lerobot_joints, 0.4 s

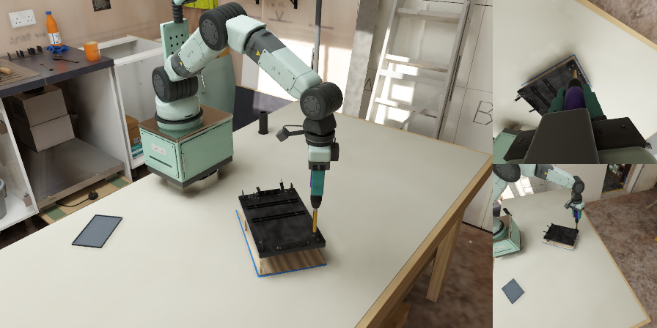R joints 12 48 9 72 -8 61 -37, 593 -96 252, 1 0 -100, 58 -82 0, 34. Camera 1074 -874 838, -59 64 -50, 75 66 -3
{"j1.pos": 11.6, "j2.pos": 47.7, "j3.pos": 9.4, "j4.pos": 71.8, "j5.pos": -7.6, "j6.pos": 61.0, "j7.pos": -36.7, "grip.pos": 36}

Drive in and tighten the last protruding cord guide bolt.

{"j1.pos": 12.9, "j2.pos": 41.8, "j3.pos": 1.6, "j4.pos": 78.7, "j5.pos": -0.8, "j6.pos": 59.3, "j7.pos": -12.4, "grip.pos": 0}
